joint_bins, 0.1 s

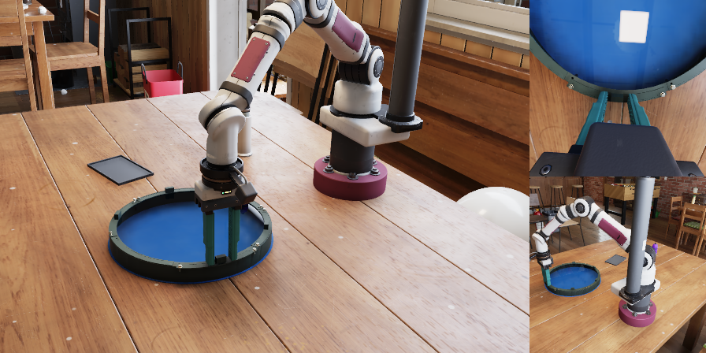R joints -28 52 80 -15 57 105, 430 223 47, 0 -1 -100, -100 4 0, 30. Camera 787 1018 585, -44 -80 -41, -88 47 3

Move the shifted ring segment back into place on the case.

128 128 128 128 128 128 45
